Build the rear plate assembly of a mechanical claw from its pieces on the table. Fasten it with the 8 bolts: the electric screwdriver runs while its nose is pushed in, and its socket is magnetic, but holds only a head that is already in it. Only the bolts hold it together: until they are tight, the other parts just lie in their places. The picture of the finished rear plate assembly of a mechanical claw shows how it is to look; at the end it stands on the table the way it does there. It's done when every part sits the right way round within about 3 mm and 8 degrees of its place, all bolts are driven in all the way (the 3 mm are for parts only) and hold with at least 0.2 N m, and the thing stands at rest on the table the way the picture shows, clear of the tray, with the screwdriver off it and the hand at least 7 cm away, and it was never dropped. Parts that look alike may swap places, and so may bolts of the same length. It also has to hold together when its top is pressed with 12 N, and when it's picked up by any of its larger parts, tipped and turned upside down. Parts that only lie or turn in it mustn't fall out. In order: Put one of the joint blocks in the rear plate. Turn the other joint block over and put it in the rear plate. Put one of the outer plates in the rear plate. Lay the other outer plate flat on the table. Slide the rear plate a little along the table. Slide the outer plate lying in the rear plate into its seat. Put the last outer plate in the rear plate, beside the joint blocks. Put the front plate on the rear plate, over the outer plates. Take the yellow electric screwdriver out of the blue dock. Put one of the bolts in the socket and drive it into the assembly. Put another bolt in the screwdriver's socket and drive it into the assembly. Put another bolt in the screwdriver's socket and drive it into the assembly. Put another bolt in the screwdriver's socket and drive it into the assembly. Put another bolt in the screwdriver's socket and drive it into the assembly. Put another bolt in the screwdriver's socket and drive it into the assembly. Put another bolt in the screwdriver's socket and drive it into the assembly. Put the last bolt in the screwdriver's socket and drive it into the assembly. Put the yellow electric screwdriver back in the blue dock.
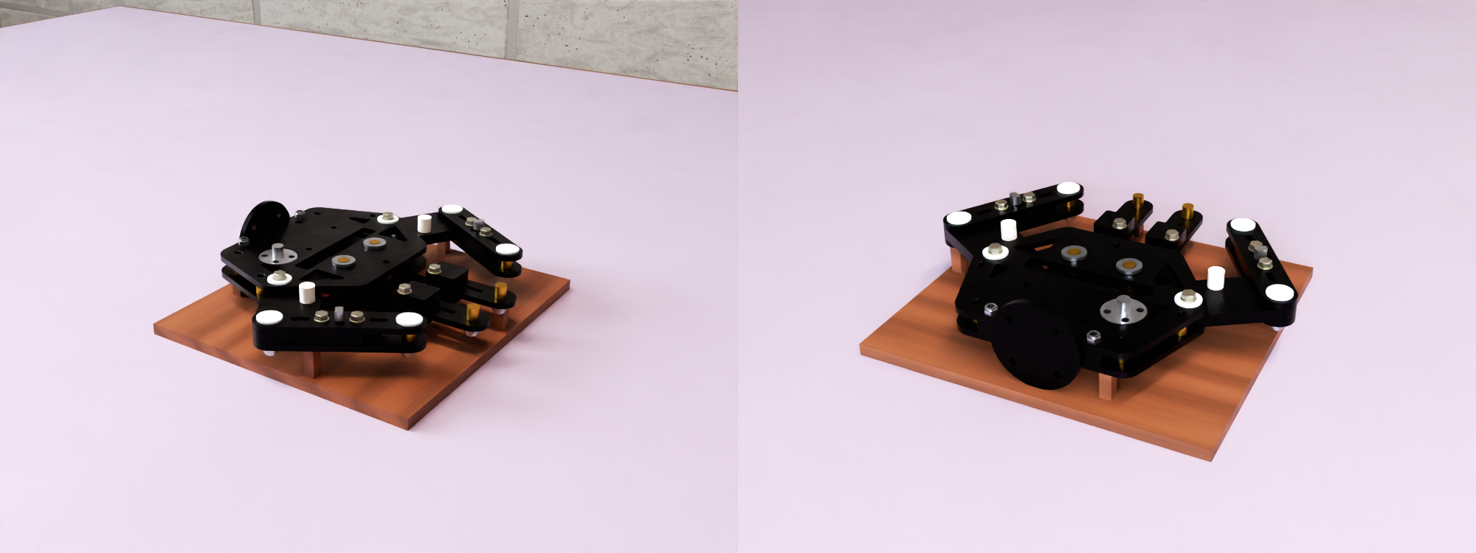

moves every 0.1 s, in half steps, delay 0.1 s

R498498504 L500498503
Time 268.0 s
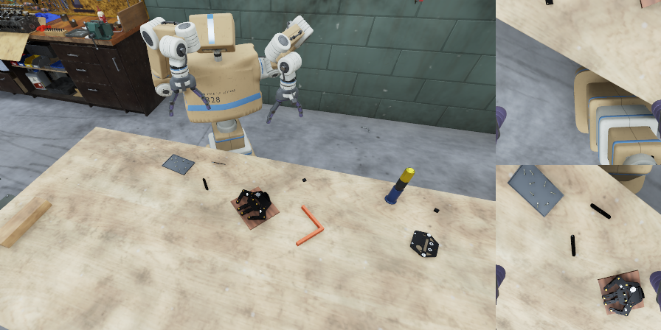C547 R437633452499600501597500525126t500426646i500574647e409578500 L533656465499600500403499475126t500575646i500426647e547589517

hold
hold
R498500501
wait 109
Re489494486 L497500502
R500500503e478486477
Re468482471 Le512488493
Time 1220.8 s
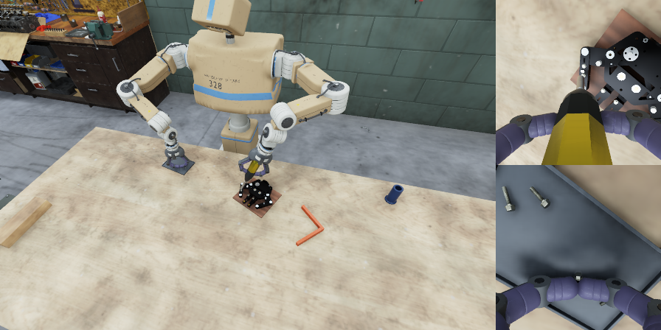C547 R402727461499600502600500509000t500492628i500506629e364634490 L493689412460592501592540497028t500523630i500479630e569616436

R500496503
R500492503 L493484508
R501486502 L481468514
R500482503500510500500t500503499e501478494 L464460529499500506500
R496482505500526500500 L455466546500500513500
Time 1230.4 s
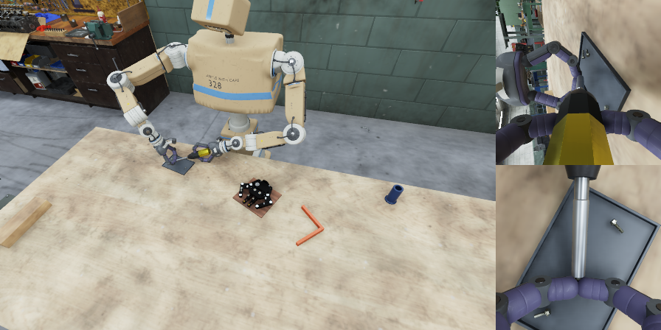C547 R396722466535594499497500400000t500492629i500506630e347633510 L424710465406533502533594498028t500523630i500479630e544673456

L493500500
Rt500503499 L494498502i500523487
L494498502
R508498501 L495498504
hold
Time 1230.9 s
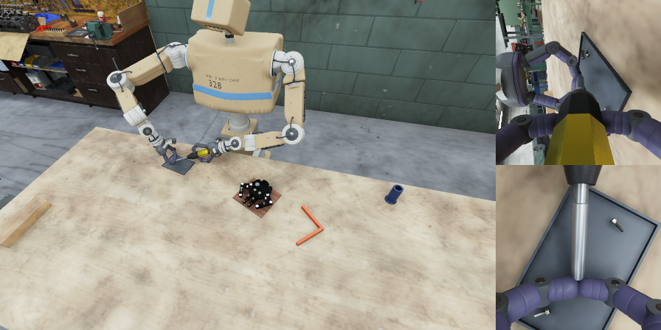C547 R396722466535594499496500400000t500492629i500506630e347633510 L423711465406533502533594498028t500524630i500479630e543673456

hold
L500496503
Ri500495497 L504494502
Ri500497500 L506494501
Ri500497499 L506494501
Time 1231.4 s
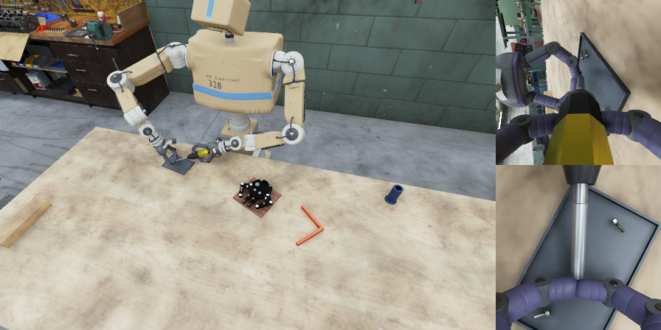C547 R396722466535593499497500400000t500492630i500504628e347633510 L423711465406533502533594498028t500524630i500479630e543673456

R506496501t500504497i500496498 L504494502
Ri500495498
Rt500503498i500496498 L501494502
Ri500497499
Ri500496498
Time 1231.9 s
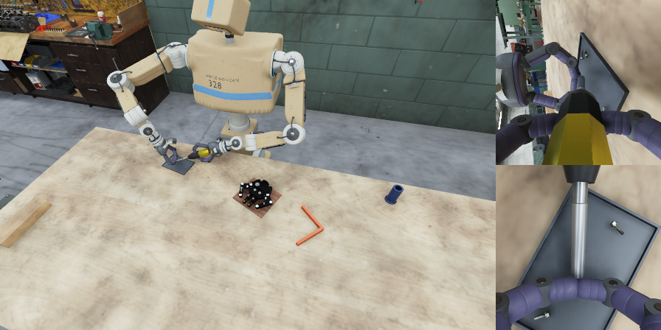C547 R396722466536593499497500400000t500493629i500504629e347633510 L424711465406533502533594498028t500524630i500479630e544673456

Rt500503499i500495498
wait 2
Rt500504498
Rt500503499i500496498
Ri500497499
Rt500502499
Ri500498499
R501498502
hold
R497500502t500501499
R491500502
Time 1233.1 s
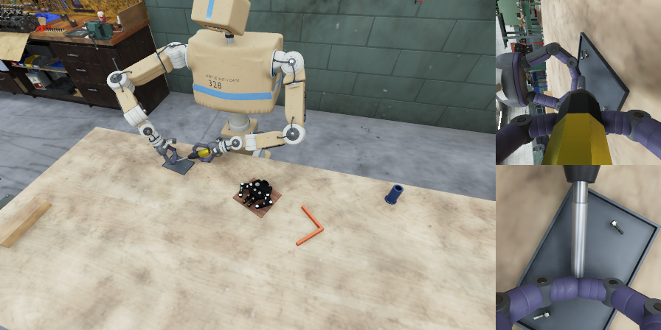C547 R396722466536593499497500400000t500494629i500504630e347633510 L424711465406534502533594498028t500524630i500479630e544673456

R488502501
R487502502t500501500i500499500
R504496502
hold
hold
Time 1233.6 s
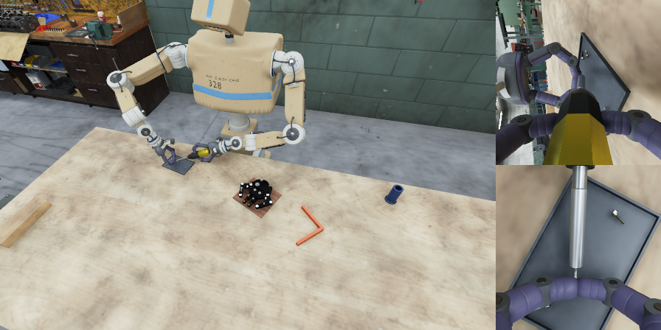C547 R395723466536593499497500400000t500493630i500504630e347633510 L424711465406533502533594498028t500524630i500479630e544673456

hold
hold
hold
hold
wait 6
R500498500
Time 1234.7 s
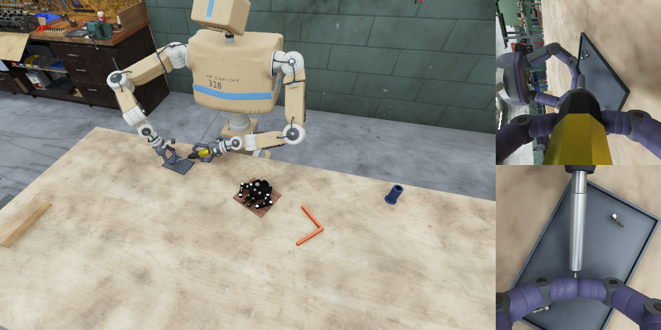C547 R395723466536593499497500400000t500493630i500504630e347633510 L424711465406533502533594498028t500524630i500479630e544673456

R493502500
R488504501
R488504501
R491504502
hold
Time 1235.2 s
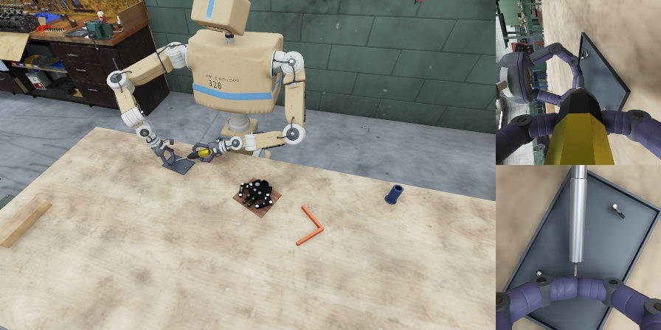C547 R392724466536593499497500400000t500493630i500504630e347633511 L423711465406533502533594498028t500524630i500479630e544673456

hold
hold
hold
hold
hold
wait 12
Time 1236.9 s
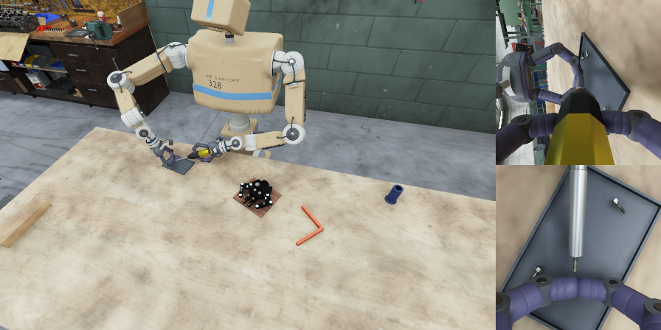C547 R392724466536593499497500400000t500493630i500504630e346633511 L424711465406533502533594498028t500524630i500479630e544673456

hold
hold
hold
hold
hold
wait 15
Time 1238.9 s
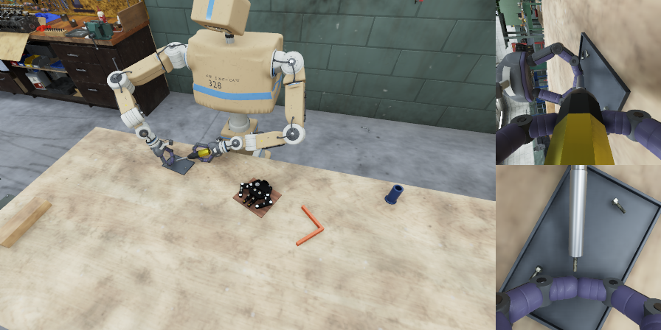C547 R392724466536593499497500400000t500493630i500504630e346633511 L424711465406533502533594498028t500524630i500479630e544673456

hold
hold
hold
hold
hold
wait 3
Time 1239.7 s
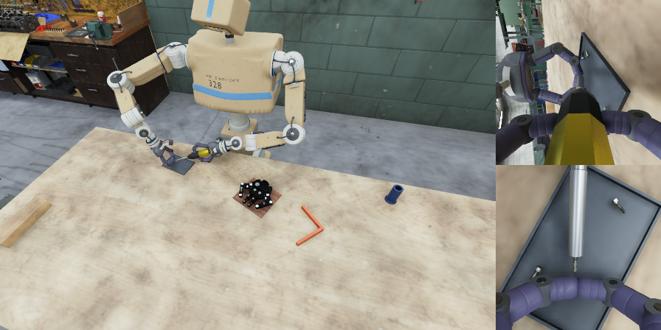C547 R392724466536593499497500400000t500493630i500504630e346633511 L424711465406533502533594498028t500524630i500479630e544673456

hold
hold
hold
hold
hold
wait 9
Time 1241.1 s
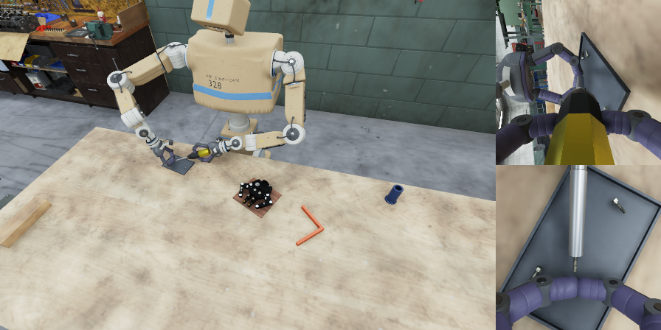C547 R392724466536593499497500400000t500493630i500504630e346633511 L424711465406533502533594498028t500524630i500479630e544673456

hold
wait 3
Rt500501499i500499499 L513488500
Rt500498499i500503500 L527474500499500498500
R509488498498492504500t500496500i500506501 L544460495499500496500
R518478494494480509500t500495500i500507501 L557450490500500493500
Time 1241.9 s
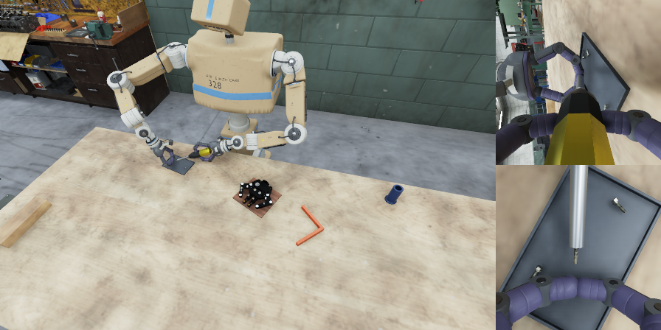C547 R392724466536593499497500400000t500493630i500505630e346633511 L426709465406534502534594498028t500524630i500479630e546672455

R534480485489462518500 L564450479501500484500
R549490476485440526500 L569452468499500476500
R557498470485426534500i500501500 L568454461499500468500e528410441
R560500467488422534500 L566454458498502464500
R551500472493432530500 L566456455498502461500
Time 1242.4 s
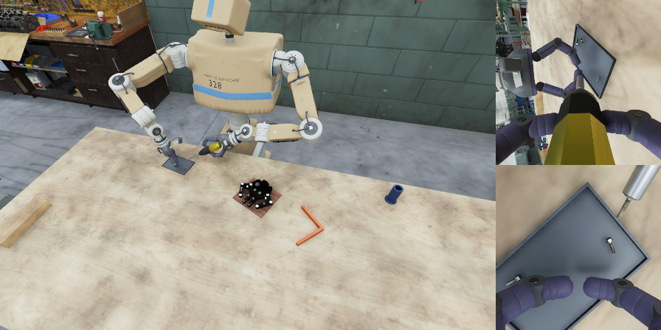C547 R402722460515599501545494411007t500488630i500512631e360630493 L444696458414552502552586498028t500524630i500479630e559652442

R538500481497450522500 L565460454500500460500
R521498492498472514500e545488464 L562464453500498460500
R509496498499488506500 L558466454497500460500
L554466455497500460500
L551468454497500460500e471410484
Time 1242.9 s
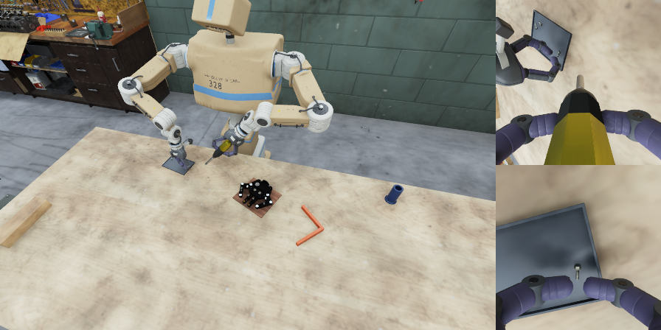C547 R409722457501600501571500430007t500487630i500512631e370628484 L461688446437577501577563496028t500524630i500479630e558627433

L551470454499498458500
L551474454499498458500
L548474454498498461500
L549476456497500460500e457428502
L548480457498500461500e452420509
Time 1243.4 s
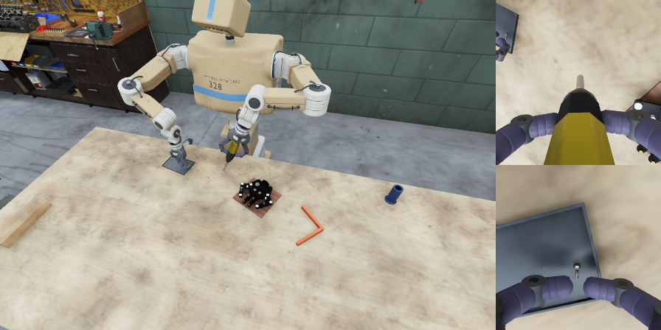C547 R409722457501600501571500430007t500487630i500512631e370628484 L475683434467594500594533497028t500524630i500479630e550609432

L548482457498498461500e447420512
L550490460498498464500e452438516
L550494460497500470500e462448516
L549506468498500481500e483472510
L540510477498500491500
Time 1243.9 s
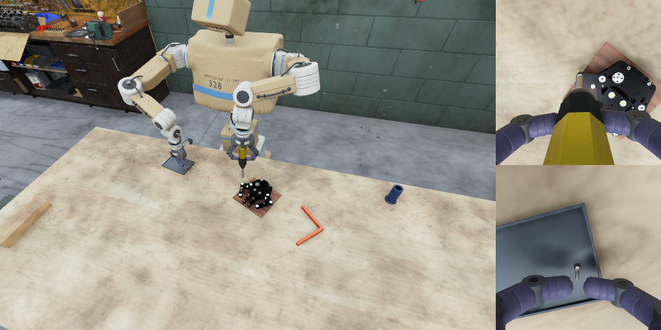C547 R408722457501600501571500430007t500487630i500512631e370628484 L488682423497600500600503496028t500524630i500479630e541593435

L529510488
hold
hold
hold
hold
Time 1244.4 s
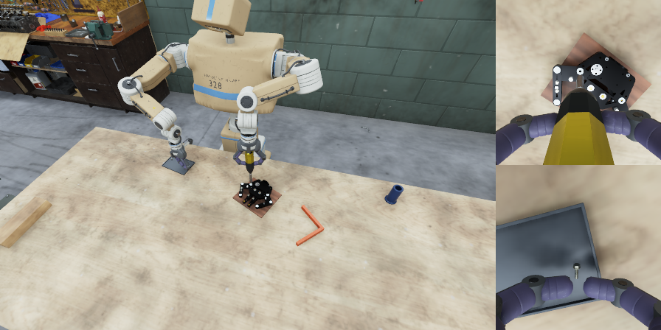C547 R409722457501600501571500430007t500487630i500512631e370628484 L493684420499600499600501496028t500524630i500479630e543594435

hold
L501496502
hold
hold
hold
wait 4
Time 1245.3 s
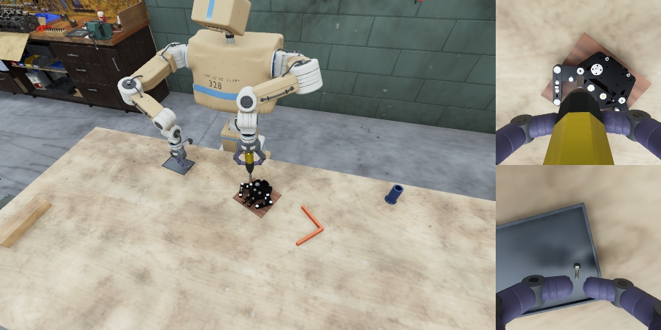C547 R409722457501600501571500430007t500487630i500512631e370628484 L493684420499600499600501496028t500524630i500479630e543594435

hold
hold
hold
hold
hold
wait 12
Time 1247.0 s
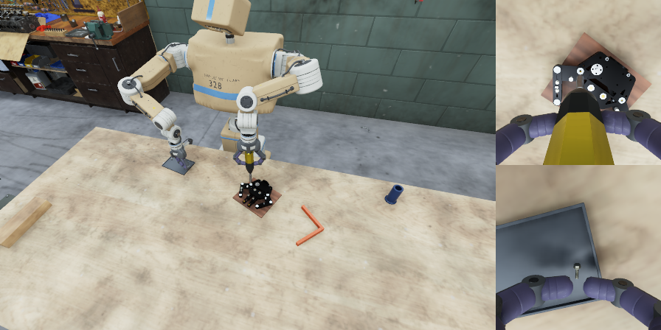C547 R409722457501600501571500430007t500487630i500512631e370628484 L493684420499600499600501496028t500524630i500479630e543594435

hold
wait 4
L501496504
L500498507
L502502509
L500504507
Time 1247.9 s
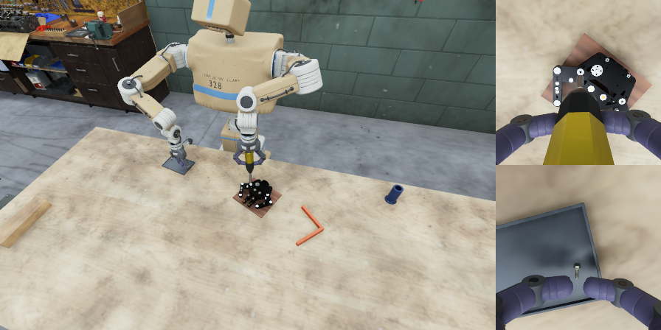C547 R409722457501600501571500430007t500487630i500512631e370628484 L493685421499600499600501496028t500524630i500479630e543595435

L502504506
L501502504
hold
L500498503
L500500503
